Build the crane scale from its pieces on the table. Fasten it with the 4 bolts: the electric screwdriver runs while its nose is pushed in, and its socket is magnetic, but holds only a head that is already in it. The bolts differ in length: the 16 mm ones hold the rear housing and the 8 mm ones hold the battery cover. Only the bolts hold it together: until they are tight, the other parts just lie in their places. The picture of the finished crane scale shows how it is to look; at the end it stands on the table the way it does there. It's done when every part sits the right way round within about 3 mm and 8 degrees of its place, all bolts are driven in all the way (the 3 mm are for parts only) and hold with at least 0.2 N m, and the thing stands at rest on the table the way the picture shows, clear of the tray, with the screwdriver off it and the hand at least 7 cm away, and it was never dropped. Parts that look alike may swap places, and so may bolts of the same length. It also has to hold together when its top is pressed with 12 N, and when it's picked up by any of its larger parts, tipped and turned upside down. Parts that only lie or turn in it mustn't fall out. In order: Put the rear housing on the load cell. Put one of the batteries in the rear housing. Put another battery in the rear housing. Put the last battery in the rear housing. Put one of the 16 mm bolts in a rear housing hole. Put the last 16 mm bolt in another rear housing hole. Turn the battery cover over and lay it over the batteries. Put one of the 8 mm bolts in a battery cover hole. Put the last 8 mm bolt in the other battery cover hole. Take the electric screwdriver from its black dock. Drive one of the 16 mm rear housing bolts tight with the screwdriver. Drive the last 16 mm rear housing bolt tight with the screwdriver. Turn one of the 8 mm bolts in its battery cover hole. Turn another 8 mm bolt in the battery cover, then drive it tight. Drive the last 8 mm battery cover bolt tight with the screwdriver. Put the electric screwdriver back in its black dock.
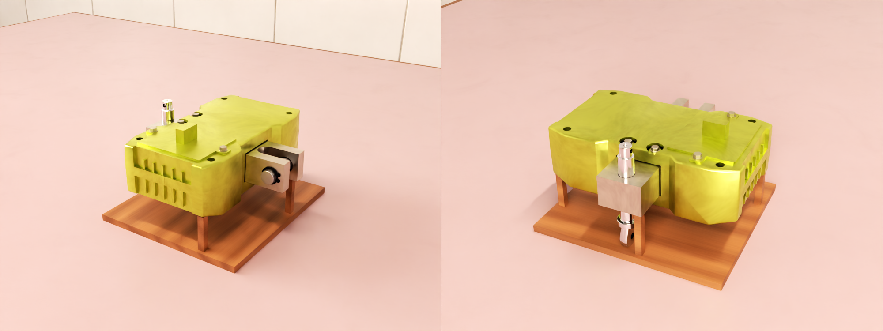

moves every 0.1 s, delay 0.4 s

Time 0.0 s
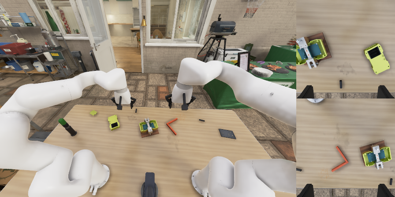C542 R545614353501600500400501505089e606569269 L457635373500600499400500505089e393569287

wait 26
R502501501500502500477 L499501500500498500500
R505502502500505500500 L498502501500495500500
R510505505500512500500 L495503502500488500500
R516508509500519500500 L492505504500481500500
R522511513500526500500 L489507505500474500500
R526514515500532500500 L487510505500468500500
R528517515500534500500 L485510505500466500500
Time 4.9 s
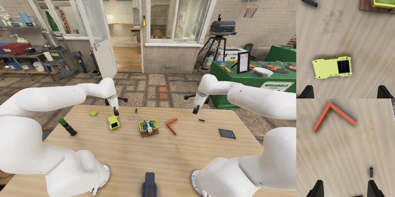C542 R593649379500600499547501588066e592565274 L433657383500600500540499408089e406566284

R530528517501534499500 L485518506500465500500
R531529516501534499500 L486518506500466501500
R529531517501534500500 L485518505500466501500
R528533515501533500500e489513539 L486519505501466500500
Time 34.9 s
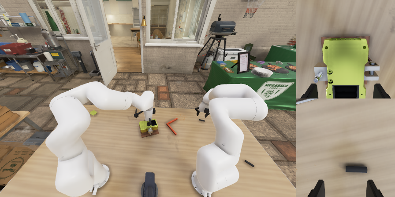C542 R627688397500600500596500472062e581576316 L499674372499600499477501597080e437568299

R504516498
R501511500
R500507500
R500503500
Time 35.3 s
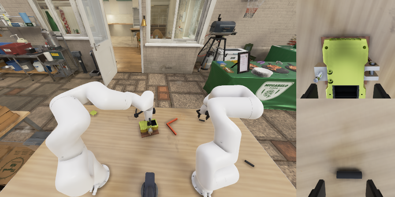C542 R631695395500600499595500470062e582579320 L499674372499600499477501597080e437568299

R500502500
hold
hold
R500500501500500500476
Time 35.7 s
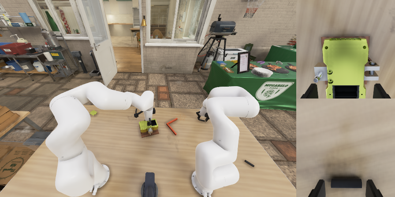C542 R632700395500600500595500469062e583581323 L499674372499600499477501597080e437568299

hold
hold
hold
hold
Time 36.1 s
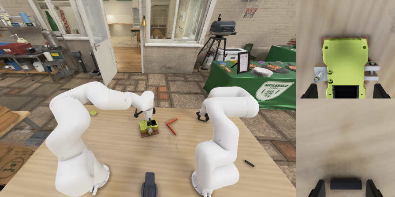C542 R632701395500600500595500469062e583581323 L499674372499600499477501597080e437568299

hold
hold
hold
hold
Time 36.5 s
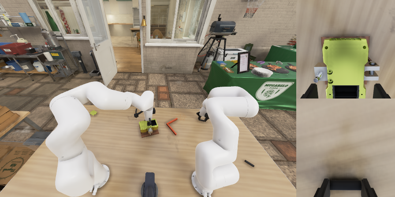C542 R632701395500600499595500469048e583581323 L499674372499600499477501597080e437568299

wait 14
R500498500 L499499501
R499495500 L498496503
R496489500500501500500 L495493508500501500486
R491484498500502500500 L490491516500503499500
R481480496500504500500 L484493525500504500500
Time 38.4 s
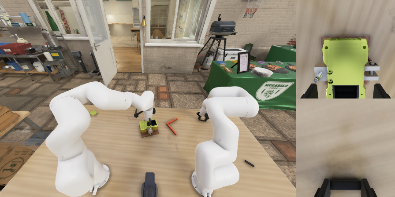C542 R632701395500600500595500469048e583581323 L499674372499600499477501597080e437568299

R470479495500507500500 L478495534500505500500
R459481494499509500500 L474500538500506500500
R453481492499511500500 L471504542500506500500
R449483491499512500500 L472506542500506500500
